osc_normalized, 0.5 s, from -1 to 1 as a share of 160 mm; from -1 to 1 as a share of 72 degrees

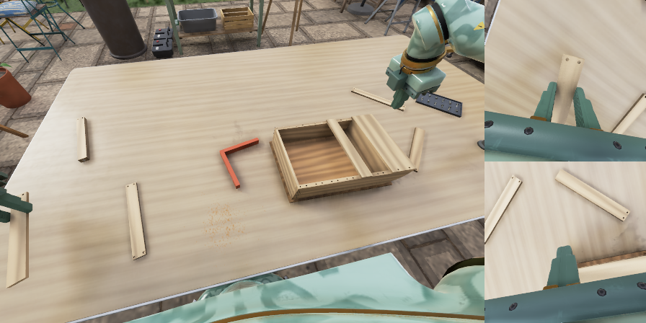R 510 -530 130, -1 -35 -94, -100 4 0, 0. L 412 439 84, 0 0 -100, 36 -93 0, 27. Base. Head -12 57. Camera 199 -12 458, 53 -12 -84, -21 -98 0

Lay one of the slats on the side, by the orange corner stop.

[-0.003, -0.004, -0.001, 0.000, 0.000, 0.000, 1.00, 0.000, -0.002, 0.001, 0.000, 0.000, 0.000, 0.99, 0.000, -0.642, 0.001, 0.000, 0.000]
